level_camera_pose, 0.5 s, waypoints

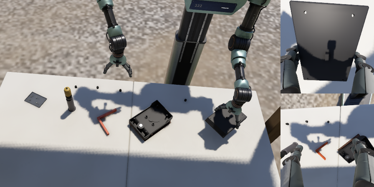R -44 1146 972, 0 100 0, 100 0 -4, 126, tips 0 -75 146, 12 74 147, -12 74 147. L 605 1281 781, 1 100 1, 63 0 -77, 126, tips 0 77 144, 12 -78 144, -12 -78 144. Base. Camera 2164, 6 81 59, 100 -7 0
R489787493500600500600500496126t500500500i500500500m500500500 L651820445501600501563500423126t500500500i500500500m500500500 B500500500

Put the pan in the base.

R489786493500600500600500496126 L652820445500600501563501423123t500480506i500516505m500517506 B500476500
